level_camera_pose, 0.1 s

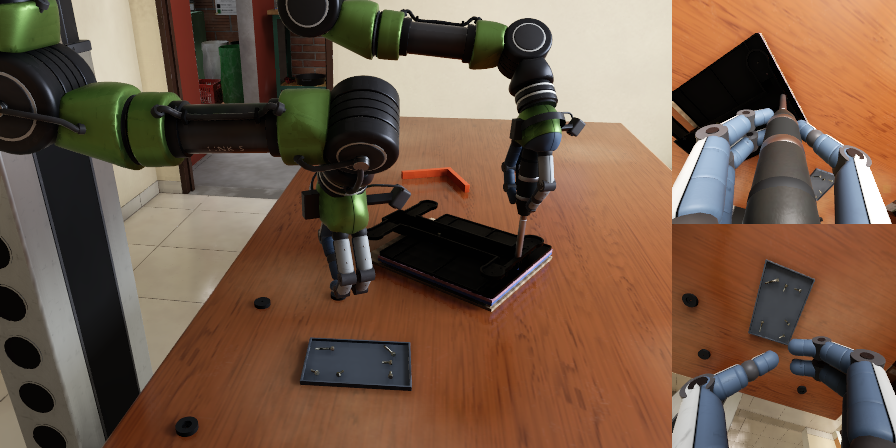R 1 372 608, 0 100 0, 32 0 -95, 9, tips 0 -14 130, 12 13 131, -12 13 131. L 304 354 844, -3 100 -1, 23 0 -97, 20, tips 0 19 145, 12 -19 146, -12 -16 145. Base. Camera 511, -1 42 91, 100 2 0
R500593402500600500532500405009t500500500i500500500m500500500 L576589461497600499523500403020t500500500i500500500m500500500 B500500500

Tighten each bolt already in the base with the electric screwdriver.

Rt500501500i500499500m500499500 L576590461497600499523500403005t500468484i500526489m500522490
